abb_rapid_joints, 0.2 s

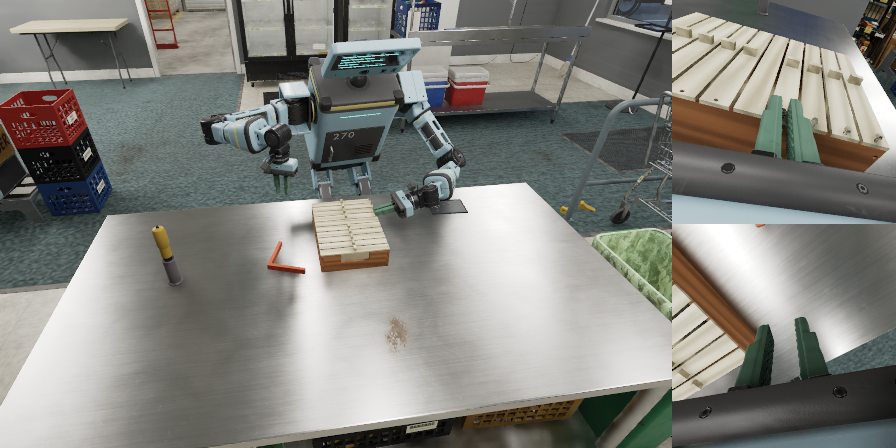R joints 114 76 -75 123 -86 99 -104, 409 -369 940, 1 -1 -100, -49 -87 1, 22. L joints 72 27 -58 89 -59 46 -74, 507 -37 849, -4 -98 -18, -100 4 0, 6. Torso joints 370. Base. Camera 1619 -505 1681, -77 21 -60, 27 96 0
T_ROB_R: MoveAbsJ [114.0,76.1,-74.6,122.7,-86.1,99.2,-104.1], vmax, fine, tool0;
T_ROB_R: g_MoveTo 21.8;
T_ROB_L: MoveAbsJ [72.5,27.2,-57.6,89.0,-59.5,46.3,-74.1], vmax, fine, tool0;
T_ROB_L: g_MoveTo 6.1;
Set_torso [369.8];
Set_base [0.0,0.0,0.0];

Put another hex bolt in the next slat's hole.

T_ROB_L: g_MoveTo 20.1;
Set_base [0.1,0.0,0.0];
